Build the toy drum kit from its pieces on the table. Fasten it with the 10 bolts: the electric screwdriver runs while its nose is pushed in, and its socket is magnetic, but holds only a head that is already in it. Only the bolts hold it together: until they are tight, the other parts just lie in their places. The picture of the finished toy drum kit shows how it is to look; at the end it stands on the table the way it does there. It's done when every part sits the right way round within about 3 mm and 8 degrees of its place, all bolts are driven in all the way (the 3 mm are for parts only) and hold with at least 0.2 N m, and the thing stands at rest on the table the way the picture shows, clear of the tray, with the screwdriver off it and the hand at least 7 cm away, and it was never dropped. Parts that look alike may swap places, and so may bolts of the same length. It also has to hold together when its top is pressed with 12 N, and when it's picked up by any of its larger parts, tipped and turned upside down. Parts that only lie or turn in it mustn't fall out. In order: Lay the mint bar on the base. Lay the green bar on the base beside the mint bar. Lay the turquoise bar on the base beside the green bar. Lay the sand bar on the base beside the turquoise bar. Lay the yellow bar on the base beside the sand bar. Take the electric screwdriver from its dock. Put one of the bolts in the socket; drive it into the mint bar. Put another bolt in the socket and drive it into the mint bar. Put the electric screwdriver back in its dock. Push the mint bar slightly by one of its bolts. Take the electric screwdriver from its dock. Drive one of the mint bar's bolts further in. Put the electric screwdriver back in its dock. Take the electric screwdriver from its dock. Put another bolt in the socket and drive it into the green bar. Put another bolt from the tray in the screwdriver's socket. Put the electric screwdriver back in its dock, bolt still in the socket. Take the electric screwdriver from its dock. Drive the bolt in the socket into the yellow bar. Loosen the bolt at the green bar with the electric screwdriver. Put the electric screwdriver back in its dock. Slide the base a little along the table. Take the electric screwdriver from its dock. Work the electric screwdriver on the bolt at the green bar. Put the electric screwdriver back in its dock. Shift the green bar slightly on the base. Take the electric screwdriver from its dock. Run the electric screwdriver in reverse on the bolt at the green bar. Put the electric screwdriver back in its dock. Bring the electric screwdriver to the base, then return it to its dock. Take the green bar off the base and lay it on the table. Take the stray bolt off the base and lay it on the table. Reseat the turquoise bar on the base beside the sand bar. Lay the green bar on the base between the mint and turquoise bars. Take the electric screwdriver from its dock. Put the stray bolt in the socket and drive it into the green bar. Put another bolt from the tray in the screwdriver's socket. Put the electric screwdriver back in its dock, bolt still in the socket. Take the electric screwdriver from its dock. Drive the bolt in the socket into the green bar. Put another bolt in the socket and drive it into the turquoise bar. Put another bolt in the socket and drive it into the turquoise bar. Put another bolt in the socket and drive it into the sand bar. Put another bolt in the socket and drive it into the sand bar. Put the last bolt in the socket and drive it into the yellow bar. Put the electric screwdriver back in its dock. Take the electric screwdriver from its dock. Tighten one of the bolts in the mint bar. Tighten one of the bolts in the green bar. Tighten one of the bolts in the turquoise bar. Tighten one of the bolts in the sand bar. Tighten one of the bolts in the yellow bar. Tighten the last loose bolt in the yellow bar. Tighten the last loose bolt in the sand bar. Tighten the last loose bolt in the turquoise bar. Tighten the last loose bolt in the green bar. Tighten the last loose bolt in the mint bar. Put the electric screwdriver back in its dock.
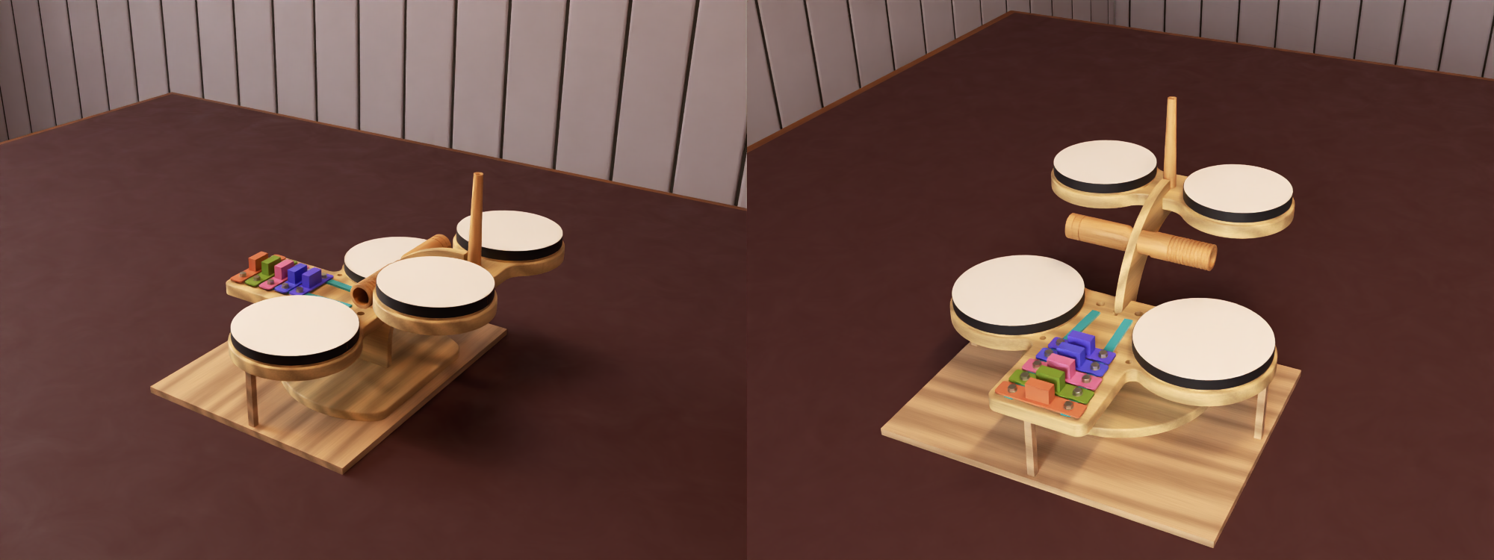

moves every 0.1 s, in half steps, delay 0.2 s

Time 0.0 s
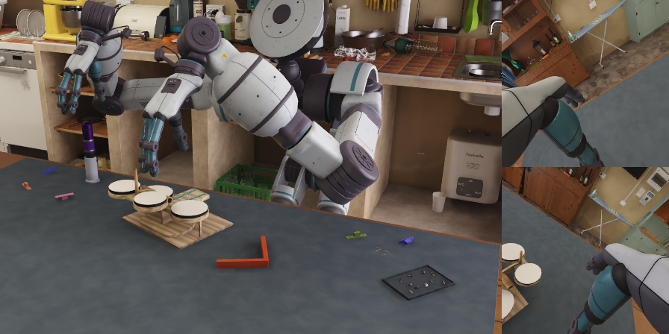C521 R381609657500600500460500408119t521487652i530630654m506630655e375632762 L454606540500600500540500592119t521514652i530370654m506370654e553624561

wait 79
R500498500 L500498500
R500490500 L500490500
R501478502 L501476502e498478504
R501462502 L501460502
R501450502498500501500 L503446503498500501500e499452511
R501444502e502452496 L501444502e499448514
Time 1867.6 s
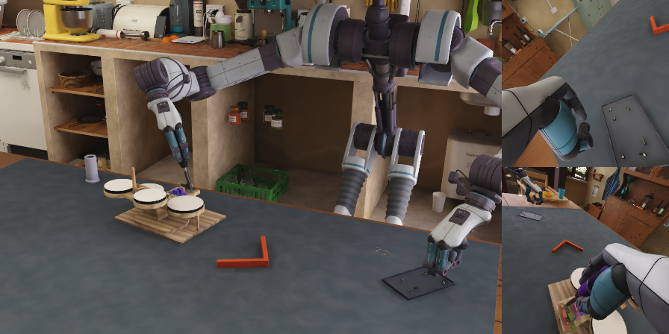C521 R447648657523597503518499402025t522536653i533580654m509582653e450627786 L609678541500600500578500562000t524456634i527428636m509446593e719626626

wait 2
R500500500502508499500
R500500500504518500500
R501500502504524500500
R501500502506526501500
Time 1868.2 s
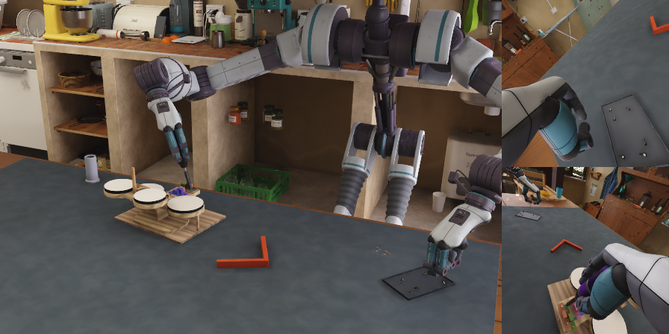C521 R447648657524597503509501400025t522536653i533580654m509582653e450626787 L609678541500600500578500562000t524456634i527428636m509446593e719626626

R500500500506528501500
R502498499506526501500
R501500497504526500500
R501500497504526500500
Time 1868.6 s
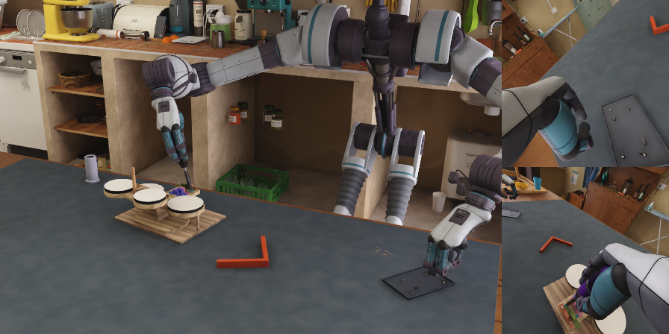C521 R447648657524597503492505400025t522536653i533580654m509582653e449623790 L609678541500600500578500562000t524456634i527428636m509446593e719626626

R500500500506526501500
R503498501506526501500i498488496
R503500501506526501500
R501500502506526499500
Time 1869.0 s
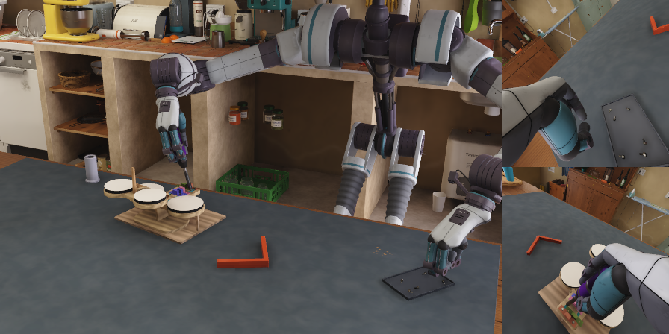C521 R447648657524597502473508404025t522536653i533580654m509582653e449621792 L609678541500600500578500563000t524456634i527428636m509446593e719626626

R500500500506526499500i498489497
R500500500506526501500m499486495
R500500500506526501500
R500500500506526501500
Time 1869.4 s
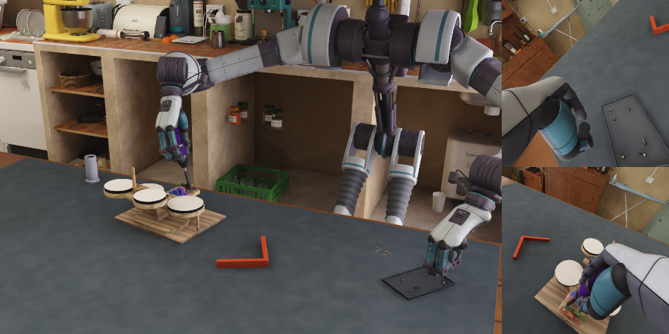C521 R447648657525597501456512411025t522536653i533580654m509582653e449620791 L609678541500600500578500563000t524456634i527428636m509446593e719626626

R500500500507526500500
R502500499507526500500
R502500499506526501500
R502500499506526501500
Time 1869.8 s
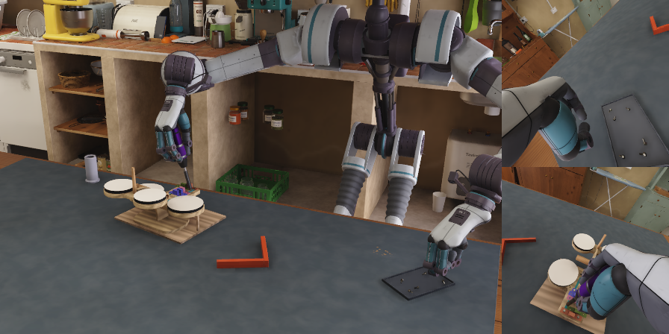C521 R447648657525597500439516422025t522536653i533581654m509582653e448621789 L609678541500600500578500563000t524456634i527428636m509446593e719626626

R502500499507526500500
R502500499507524500500
R500500500504516500500
hold
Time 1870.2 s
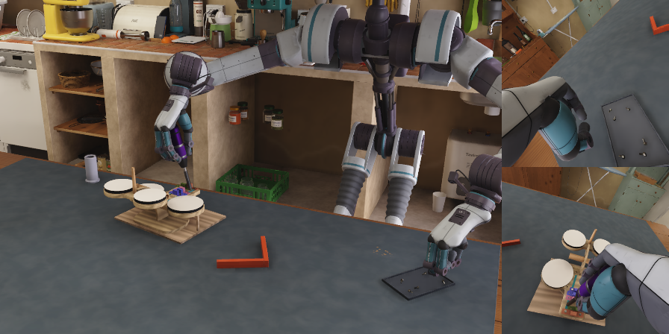C521 R447648657525597500426519436025t522536653i533581654m509582653e448623785 L609678541500600500578500563000t524456634i527428636m509446593e719626626

hold
hold
hold
hold
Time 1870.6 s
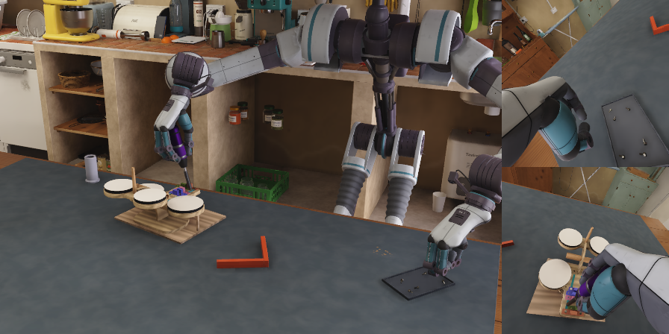C521 R447648657525597500424519438025t522536653i533581654m509582653e448624784 L609678541500600500578500562000t524456634i527428636m509446593e719626626

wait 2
Re506520494
hold
R502500499
hold
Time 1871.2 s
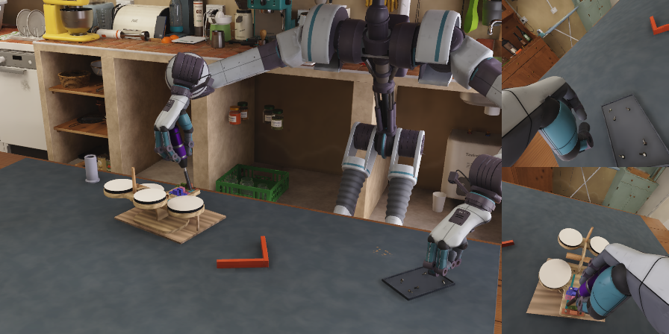C521 R447648657525597500424519438025t522536653i533581654m509582653e449626784 L609678541500600500578500562000t524456634i527428636m509446593e719626626

hold
hold
hold
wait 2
Rt501526491
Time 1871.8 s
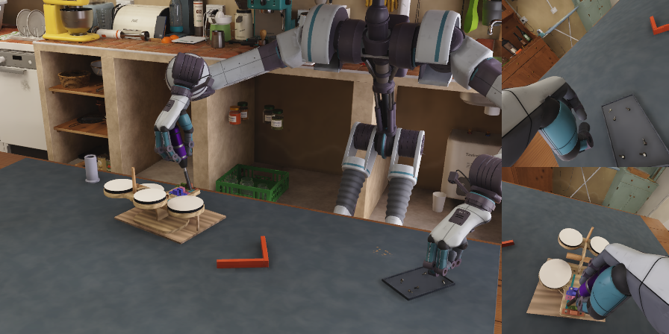C521 R448648657525597500424519438025t522536653i533581654m509582653e449626784 L609678541500600500578500562000t524456634i527428636m509446593e719626626

Ri499488496
hold
hold
hold
hold
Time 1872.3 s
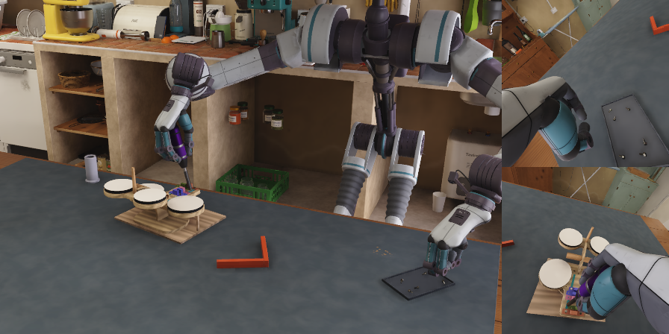C521 R448648657525597500424519438024t522536653i533580654m509582653e449626784 L609678541500600500578500562000t524456634i527428636m509446593e719626626

hold
hold
hold
hold
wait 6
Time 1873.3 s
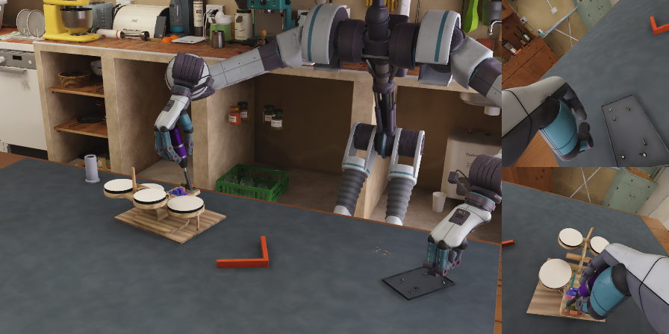C521 R448648657525597500424519438024t522536653i533580654m509582653e449626783 L609678541500600500578500562000t524456634i527428636m509446593e719626626

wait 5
R500496500
R498496501
R498496501
hold
hold
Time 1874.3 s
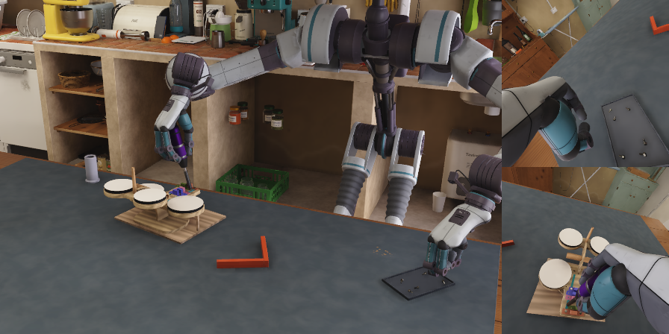C521 R447648657525597500424520438024t522536653i533580654m509582653e449626784 L609678540500600500578500563000t524456634i527428636m509446593e719626626

hold
Rt502526491
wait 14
R501500502
hold
R501502502
hold
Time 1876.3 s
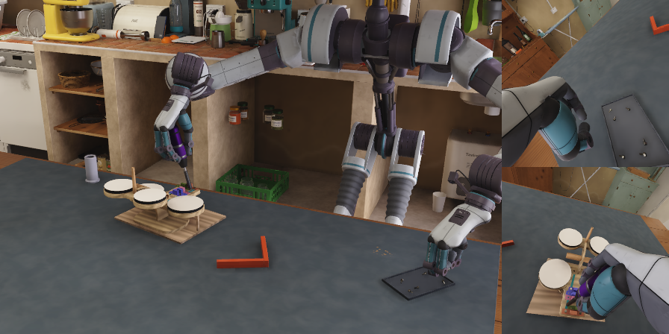C521 R447648657525597500424519438024t522536653i533580654m509582653e449626784 L609678540500600500578500562000t524456634i527428636m509446593e719626626

hold
hold
hold
hold
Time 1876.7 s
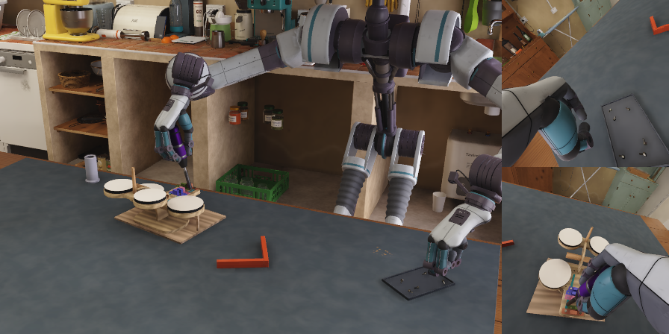C521 R447648657525597500424519438024t522536653i533580654m509582653e449626784 L609678541500600500578500562000t524456634i527428636m509446593e719626626

hold
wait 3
Re505510497
hold
hold
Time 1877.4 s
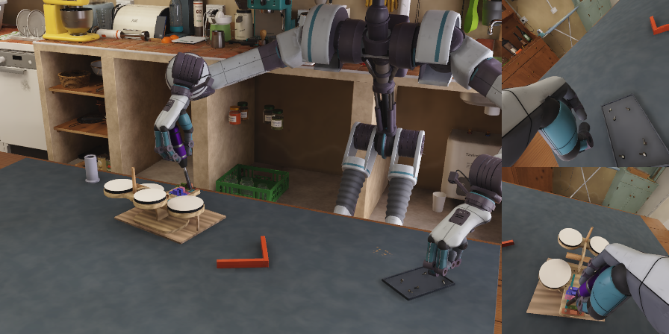C521 R447648657525597500424519438024t522536653i533580654m509582653e449626784 L609678541500600500578500562000t524456634i527428636m509446593e719626626

hold
hold
hold
Ri498488496
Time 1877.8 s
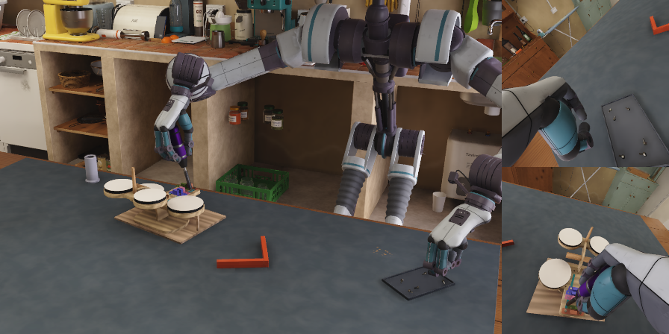C521 R447648657525597500424519438024t522536653i533580654m509582653e449627784 L609678541500600500578500562000t524456634i527428636m509446593e719626626

hold
hold
hold
hold
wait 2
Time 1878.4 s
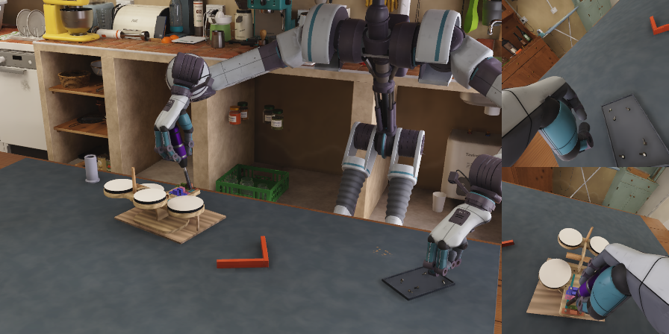C521 R447648657525597500424519438024t522536653i533580654m509582653e449627784 L609678541500600500578500562000t524456634i527428636m509446593e719626626

hold
hold
hold
hold
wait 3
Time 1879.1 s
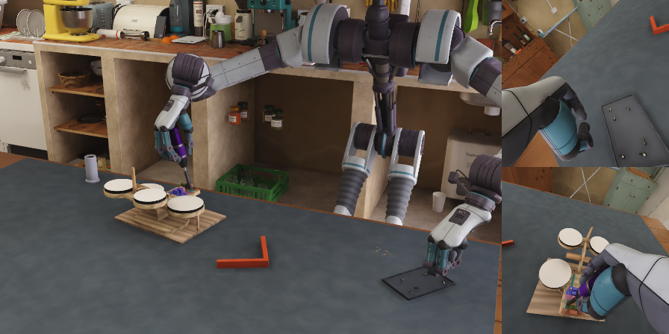C521 R447648657525597500424519438024t522536653i533580654m509582653e449627784 L609678541500600500578500563000t524456634i527428636m509446593e719626626

Rt503526491
hold
hold
Rm500486494
Rt501526491
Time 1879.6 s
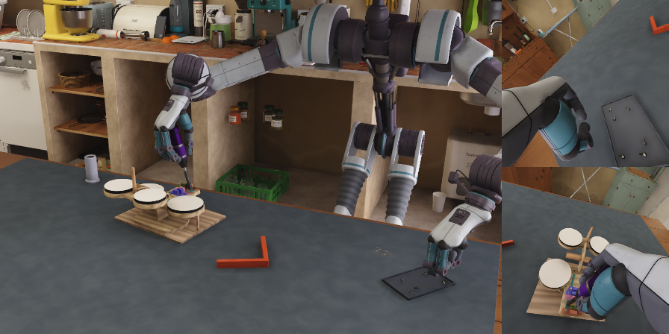C521 R447648657525597500424519438024t523536653i533580654m509582653e449627784 L609678541500600500578500562000t524456634i527428636m509446593e719626626

hold
hold
R500500500
hold
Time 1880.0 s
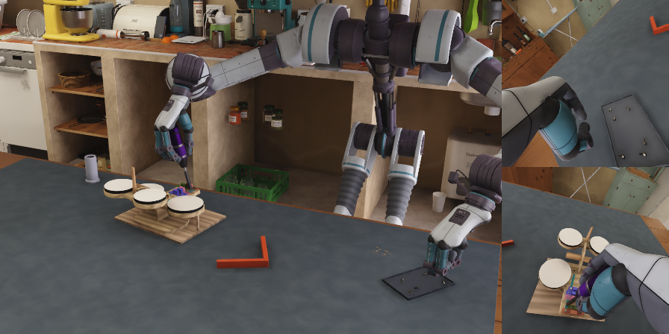C521 R447648657525597500424519438024t523536653i533580654m509582653e449627784 L609678541500600500578500562000t524456634i527428636m509446593e719626626

hold
R500500500498492501500
R500500500496482500500
R500500500494476499500
R500500500494474499500
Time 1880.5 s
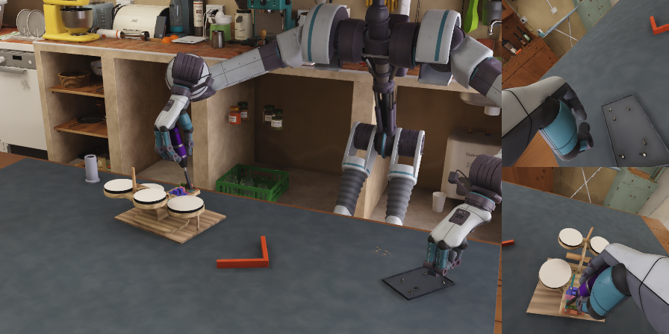C521 R447648657525597500428518433024t523536653i533580654m509582653e449626785 L609678540500600500578500562000t524456634i527428636m509446593e719626626

R500500500493474500500
R498500501493474500500
R497500499493474500500
R499500498493474500500
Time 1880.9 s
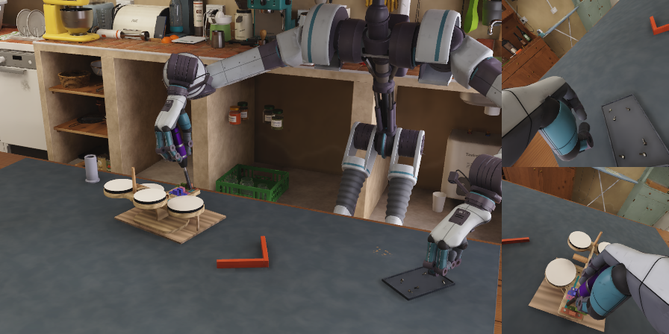C521 R447648657525597501440516421024t523536653i533580654m509582653e450625788 L609678541500600500578500562000t524456634i527428636m509446593e719626626

R502498499493474500500i498488497
R502500499494474499500
R500500500494474499500
R501500502493474500500
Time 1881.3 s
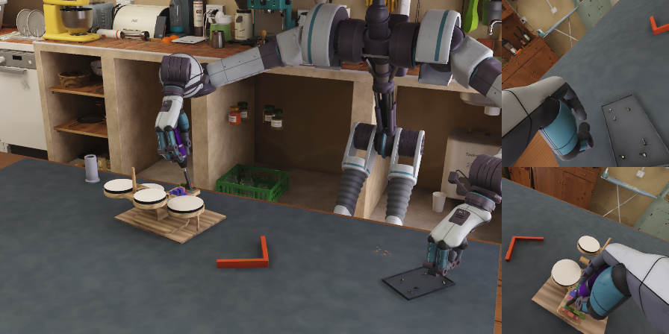C521 R447648657525597501457512411024t523536653i533580654m509582653e450625790 L609678541500600500578500562000t524456634i527428636m509446593e719626626

R501502502494474501500
R500500500496474500500
R500500500494474499500
R497500499494474499500
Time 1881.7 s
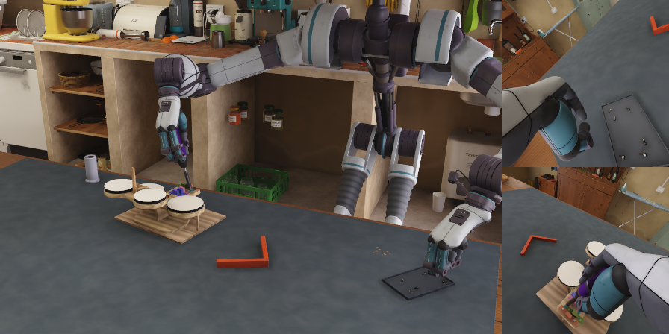C521 R447648657524597502475508404024t523536653i533580654m509582653e450625790 L609678541500600500578500562000t524456634i527428636m509446593e719626626

R498502501494474499500
R500500500494474499500
R502500499496474500500
R502498499496474500500
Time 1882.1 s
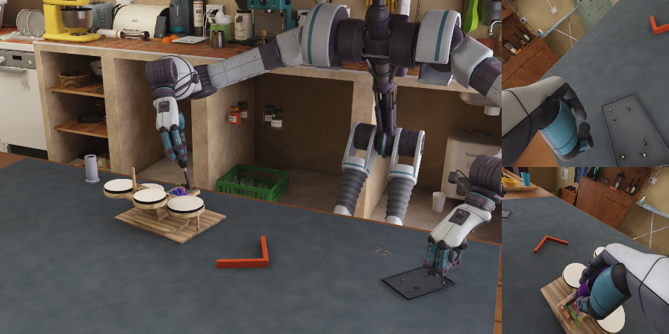C521 R447649657524597502494504400025t523536653i533580654m509582653e451627789 L609678541500600500578500563000t524456634i527428636m509446593e719626626

R500500500494474499500
R500500500494474499500
R500502500496482500500i498488496
Rt500526491
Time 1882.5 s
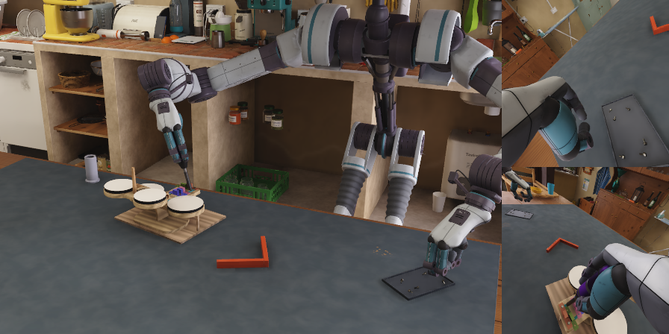C521 R447649657524597503513500401025t523536653i533580654m509582653e451629786 L609678541500600500578500563000t524456634i527428636m509446593e719626626

hold
R500500500
hold
hold
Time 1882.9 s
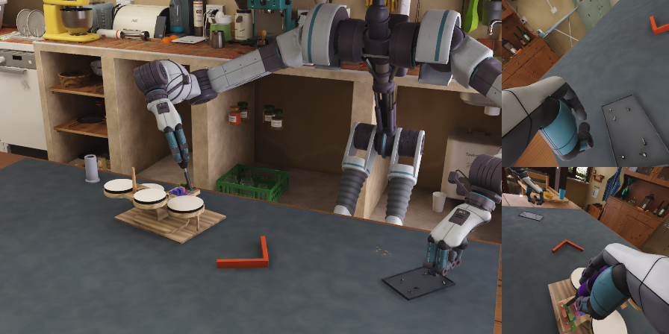C521 R447649657523597503518498402024t523536653i533580654m509582653e451630785 L609678541500600500578500562000t524456634i527428636m509446593e719626626

hold
hold
hold
hold
hold
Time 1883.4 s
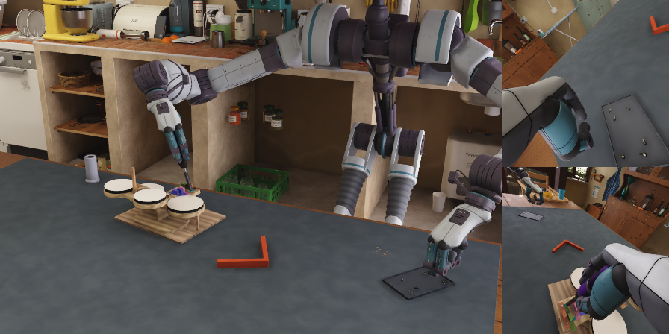C521 R447649657523597503518499402025t523536653i533580654m509582653e451630785 L609678541500600500578500562000t524456634i527428636m509446593e719626626

hold
hold
hold
hold
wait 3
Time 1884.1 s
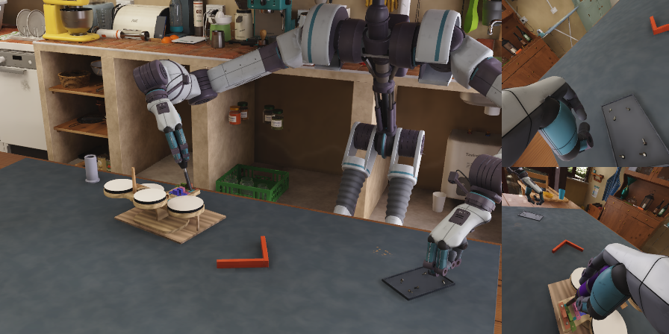C521 R447649657523597503518499402025t523536653i533580654m509582653e451630785 L609678541500600500578500563000t524456634i527428636m509446593e719626626

hold
hold
hold
hold
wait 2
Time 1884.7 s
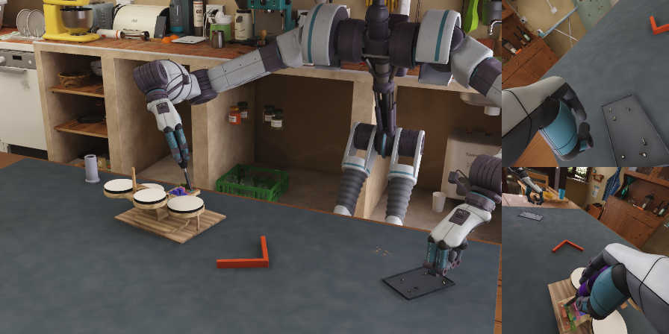C521 R447649657523597503518499402025t523536653i533580654m509582653e451630785 L609678541500600500578500563000t524456634i527428636m509446593e719626626

hold
hold
hold
Rm500486495
hold
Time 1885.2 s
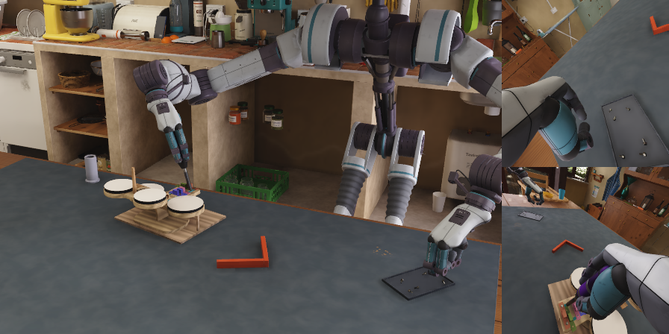C521 R447649657523597503518499402025t523536653i533580654m509582653e451630785 L609678541500600500578500562000t524456634i527428636m509446593e719626626

hold
hold
hold
hold
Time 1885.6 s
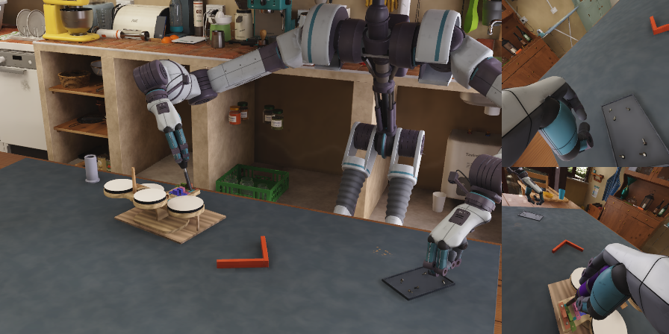C521 R447649657523597503518499402025t522536653i533580654m510582653e451630785 L609678541500600500578500562000t524456634i527428636m509446593e719626626

hold
hold
hold
hold
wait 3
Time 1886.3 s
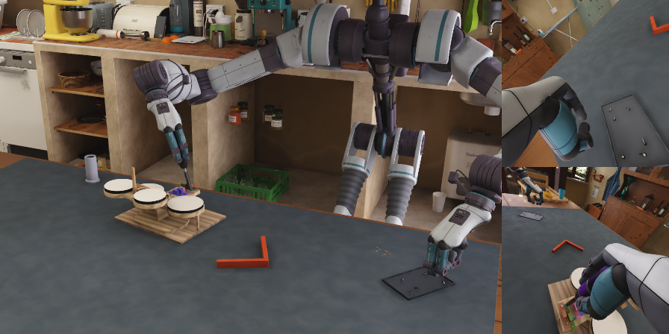C521 R447649657523597503518499402025t522536653i533580654m510582653e451630785 L609678541500600500578500562000t524456634i527428636m509446593e719626626

hold
hold
hold
hold
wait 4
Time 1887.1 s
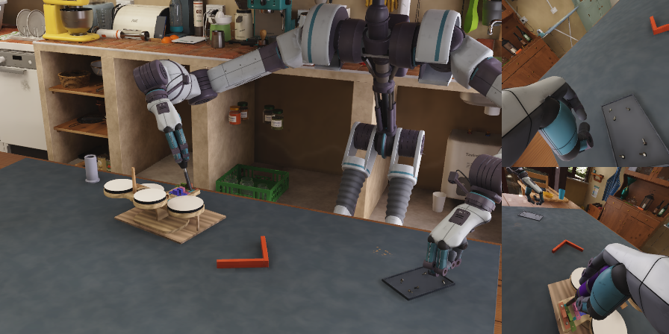C521 R447649657523597503518499402025t522536653i533580654m510582653e451630785 L609678541500600500578500562000t524456634i527428636m509446593e719626626

hold
hold
hold
hold
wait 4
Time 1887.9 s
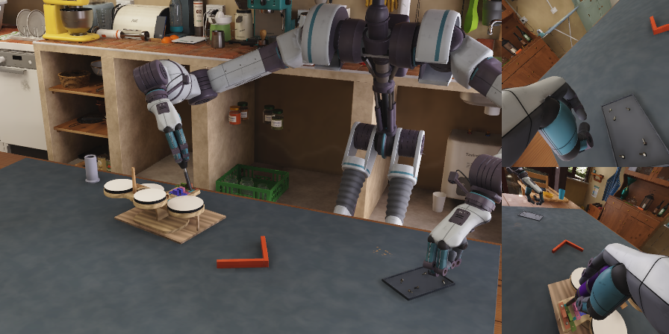C521 R447649657523597503518499402025t522536653i533580654m510582653e451630785 L609678541500600500578500562000t524456634i527428636m509446593e719626626

hold
hold
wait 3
Rt501526491
hold
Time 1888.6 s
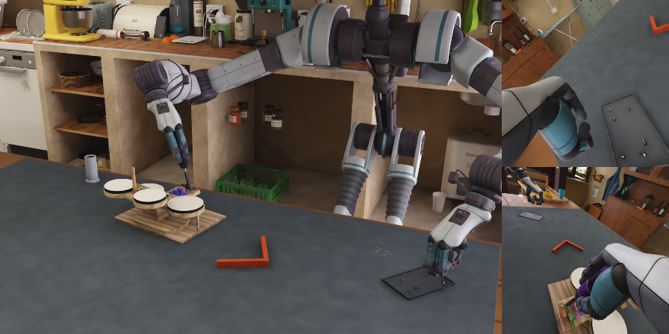C521 R447649657523597503518499402025t522536653i533580654m510582653e451630785 L609678541500600500578500562000t524456634i527428636m509446593e719626626

hold
hold
hold
hold
hold
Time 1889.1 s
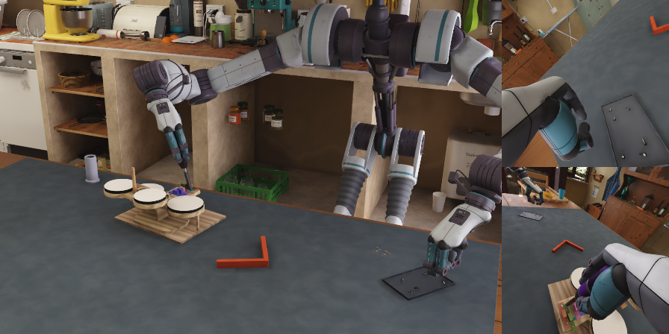C521 R447649657523597503518499402025t522536653i533580654m510582653e451630785 L609678541500600500578500562000t524456634i527428636m509446593e719626626

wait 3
R504500500499500503500
R507498500500500504500
R510498501500500507500
R510498501500500507500
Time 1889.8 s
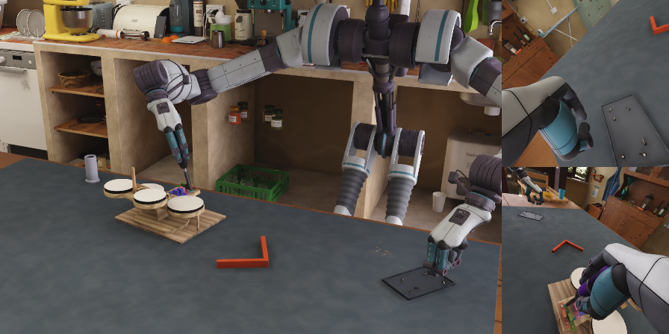C521 R448649657522597503518499402025t522536653i533580654m510582653e451629785 L609678541500600500578500562000t524456634i527428636m509446593e719626626

R510498501500500507500
R507498500501500506500
R509498499501500506500
R509498499499500506500
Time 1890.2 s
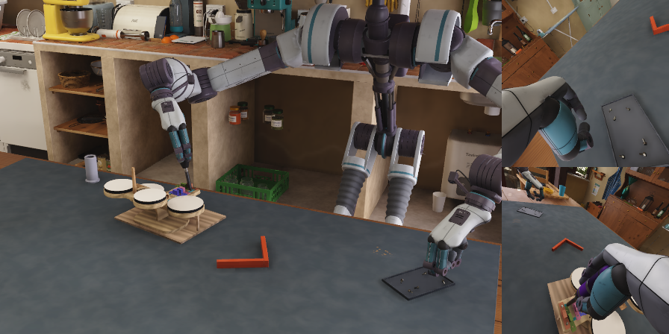C521 R449648657517598503518500402025t522536653i533580654m510582653e451628786 L609678541500600500578500562000t524456634i527428636m509446593e719626626

R508498502499500506500
R508498502500500507500i498489497
R509500499500500507500
R509500499
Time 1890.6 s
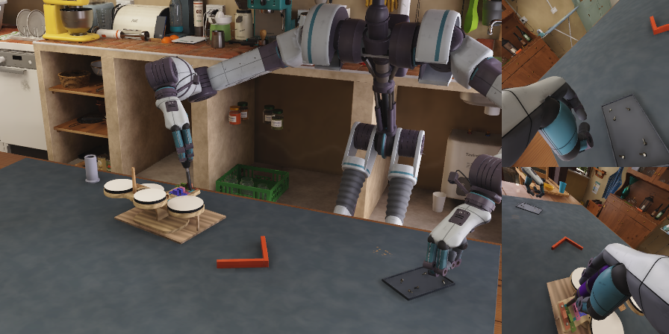C521 R451648657513599503518501402025t522536653i533580654m510582653e450627787 L609678541500600500578500562000t524456634i527428636m509446593e719626626

R506500501501498502500
hold
R500500500500500500500
hold
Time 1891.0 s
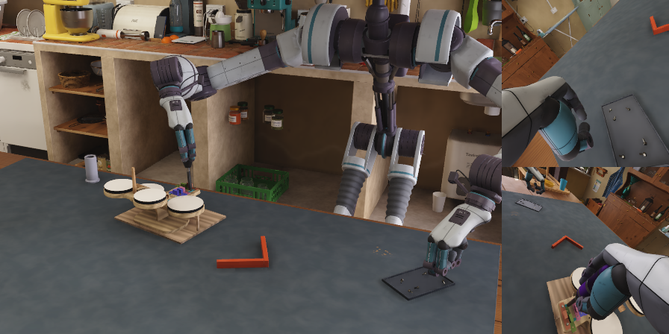C521 R452648657509600503518501402025t522536653i533580654m510582653e450627788 L609678541500600500578500563000t524456634i527428636m509446593e719626626

hold
hold
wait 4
Rt502526491
Rm499486494
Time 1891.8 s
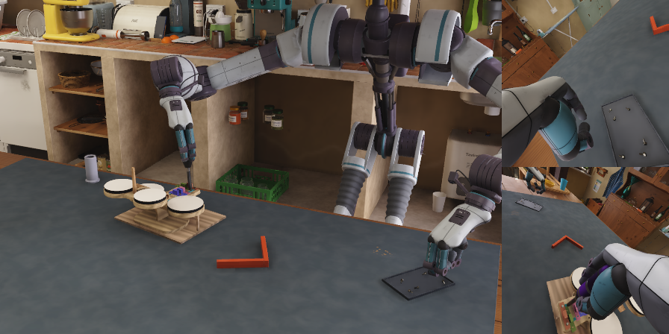C521 R452648657510599503518501402025t522536653i533580654m510582653e450627788 L609678541500600500578500562000t524456634i527428636m509446593e719626626

hold
hold
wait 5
R500502500
R500506500
